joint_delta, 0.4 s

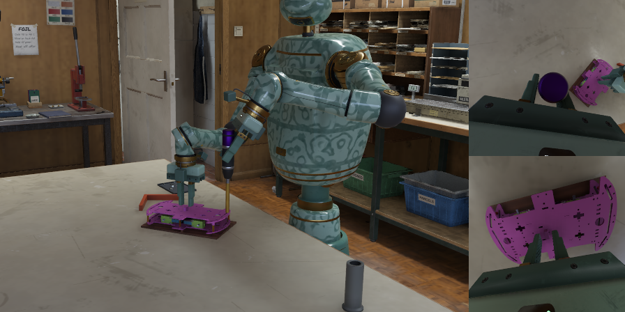R joints 39 -14 -25 67 49 -129 36, 493 -11 78, 0 0 -100, -64 77 0, 22. L joints 62 68 -52 115 92 -82 48, 519 309 296, 52 -20 -83, -34 -94 1, 31. Torso joints 366. Base. Camera 1178 1574 626, -46 -86 -23, -88 47 1

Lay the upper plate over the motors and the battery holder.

R529512479554633367618500 L501501500501501499501490
